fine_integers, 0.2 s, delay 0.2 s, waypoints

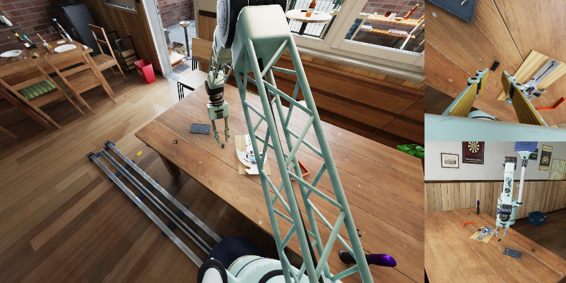R 558 520 831, -21 -36 -91, 73 -68 10, 42. Base. Head 34 53. Camera 41 252 1576, 50 34 -80, 56 -83 0
55812,52044,83057,26211,11009,-4930,4219,0,0,0,5991,9279

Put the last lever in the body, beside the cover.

56430,51650,82361,29535,6875,-4686,4213,-24,-47,-1,5985,9280
